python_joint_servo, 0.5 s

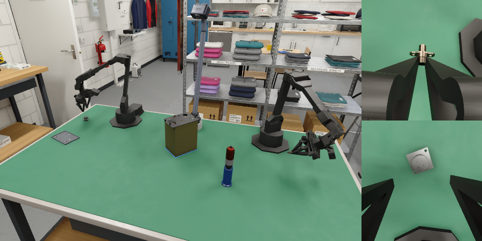R joints -74 -11 129 -1 62 1, 129 -730 851, -1 -1 -100, -97 -25 1, 62. L joints -39 7 115 23 94 50, 296 557 869, -19 -64 -74, -97 1 24, 7. Camera 1341 318 1507, -85 -26 -45, -29 96 0
right.servo_j([-1.299, -0.192, 2.243, -0.016, 1.085, 0.022])
right.gripper.move(0.062)
left.servo_j([-0.673, 0.124, 2.003, 0.397, 1.647, 0.876])
left.gripper.move(0.007)

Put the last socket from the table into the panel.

left.servo_j([-0.203, 0.051, 1.925, 0.315, 1.744, 0.867])
left.gripper.move(0.002)
